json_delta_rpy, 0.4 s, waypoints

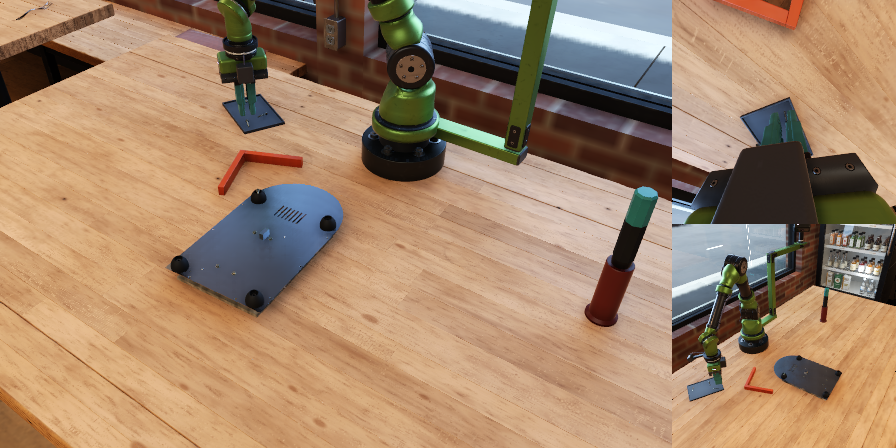R 100 -332 56, 0 0 -100, 77 -64 0, 11. Camera 968 527 720, -63 -45 -63, -58 81 0

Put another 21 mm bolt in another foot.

{"arm": {"position": {"x": -26.0, "y": -30.5, "z": -36.2}, "rotation": {"roll": 0.2, "pitch": 0.2, "yaw": 1.1}}}
